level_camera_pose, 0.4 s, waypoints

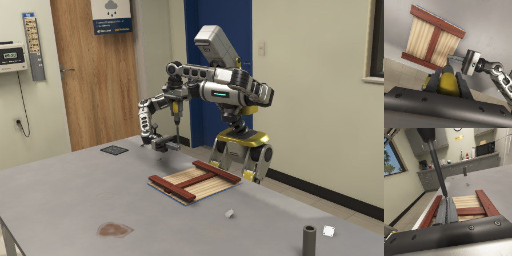R -102 622 1770, 74 8 -67, -67 0 -74, 2. L -93 455 1764, -2 100 0, -75 -1 66, 34. Base. Camera 1529, -1 29 96, 100 5 0
R475655692574508433433500426002 L477614691498600500425499566034 B500500500

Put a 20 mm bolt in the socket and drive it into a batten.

R475655692574508433433500426000 L477615691498600500425499566025
